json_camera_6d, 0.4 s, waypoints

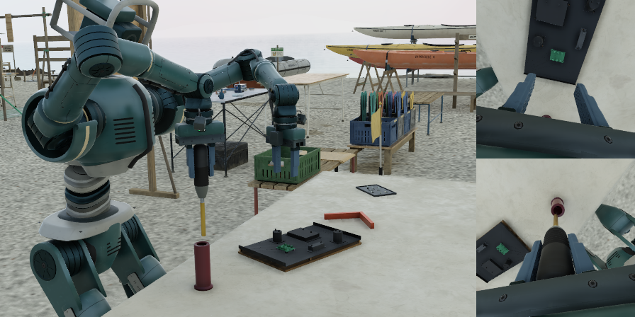R -90 33 1462, 3 98 21, -95 9 -30, 36. L 132 32 1677, 2 98 21, 64 15 -76, 58. Base. Camera 1379, -3 -98 -20
{"right": {"position": [-0.090, 0.033, 1.462], "rotation": [0.313, 0.188, -0.931, -0.949, 0.091, -0.301], "gripper": 0.036}, "left": {"position": [0.132, 0.032, 1.677], "rotation": [0.770, -0.154, 0.619, 0.638, 0.151, -0.755], "gripper": 0.058}, "base": [0.000, 0.000, 0.000]}

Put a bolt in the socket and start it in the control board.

{"right": {"position": [-0.090, 0.032, 1.462], "rotation": [0.313, 0.187, -0.931, -0.949, 0.090, -0.301], "gripper": 0.000}, "left": {"position": [0.132, 0.032, 1.677], "rotation": [0.770, -0.153, 0.619, 0.638, 0.150, -0.756], "gripper": 0.058}, "base": [0.000, 0.026, 0.000]}
